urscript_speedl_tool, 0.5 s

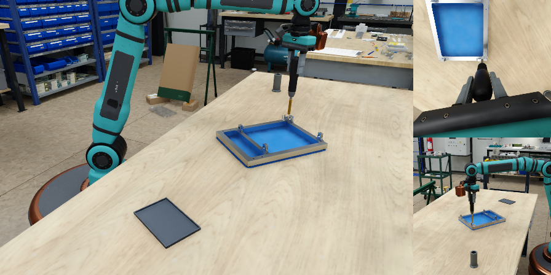R 322 288 1146, -2 100 -1, -59 0 81, 35. Base. Camera 518, 0 44 90, 100 0 0

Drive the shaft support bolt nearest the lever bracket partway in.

speedl(in_tool([0.000, -0.005, 0.022, 0.00, 0.00, 0.00]), a=5)
rq_move(255)
set_base([0.000, 0.000, 0.000])
